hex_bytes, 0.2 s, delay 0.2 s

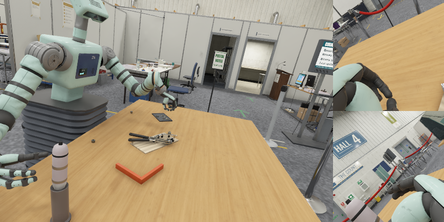R -253 280 367, 95 -10 31, 30 -9 -95, 80, tips 13 -7 104, 18 85 105, 4 86 105. L 61 323 1016, 7 97 -22, -95 0 -32, 0, tips 15 -32 90, 15 -47 91, 6 -37 62. Base. Camera 449, 4 30 95, 99 -14 0

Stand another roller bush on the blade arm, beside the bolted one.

8068007D6800800800028800800800800800800800800800800800800800800800FFF800800800800800800800800800800800800
